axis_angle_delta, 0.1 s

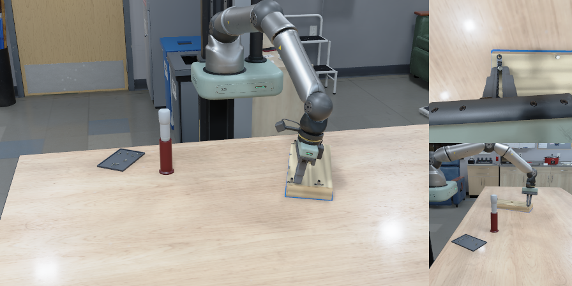R 691 80 55, -7 -17 -98, -97 25 2, 6. Base. Camera 2040 -420 771, -90 17 -39, 19 98 0

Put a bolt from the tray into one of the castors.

position: 0.1 -0.2 0.0; gripper: 0.0
